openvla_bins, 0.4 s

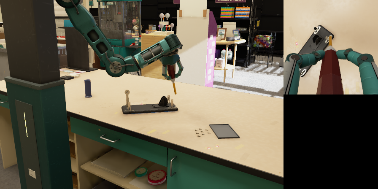R 152 -97 1446, 18 73 66, 31 60 -74, 24, tips 0 -21 151, 18 11 151, -16 9 151. Base. Camera 543, -1 -96 -28

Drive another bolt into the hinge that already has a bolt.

124 120 166 79 118 149 15 128 128 128 128 128 128 128 128 129 128 128 128
